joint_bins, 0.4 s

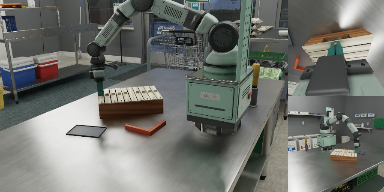R joints -11 61 2 76 -3 43 -28, 572 94 94, -1 -1 -100, 67 -75 0, 7. Camera -332 1118 513, 51 -80 -31, -85 -53 -3

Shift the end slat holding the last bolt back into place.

128 128 128 128 128 127 128 0
